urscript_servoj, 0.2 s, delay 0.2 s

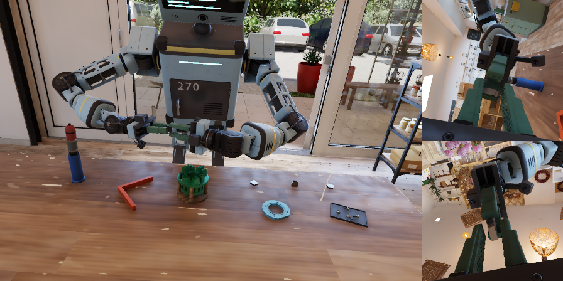R joints 69 63 -78 122 34 22 -157, 425 -93 226, 34 93 14, -94 34 0, 21. L joints 74 24 -64 89 142 -55 5, 433 -68 227, -34 -94 2, 0 -2 -100, 23. Torso joints 429. Base. Camera 1282 64 609, -90 0 -44, -3 100 5
servoj([1.2014, 1.0927, -1.3541, 2.1341, 0.5895, 0.3908, -2.7379]) # right
rq_move(207) # right
servoj([1.2960, 0.4246, -1.1173, 1.5578, 2.4774, -0.9634, 0.0922]) # left
rq_move(201) # left
set_torso([0.429])
set_base([0.000, 0.000, 0.0000])

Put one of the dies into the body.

servoj([1.1506, 1.1602, -1.3165, 2.1517, 0.5239, 0.4391, -2.6787]) # right
servoj([1.3291, 0.4557, -1.1299, 1.5590, 2.4673, -0.9805, 0.1404]) # left
rq_move(255) # left
set_torso([0.428])
set_base([0.000, 0.000, -0.0001])
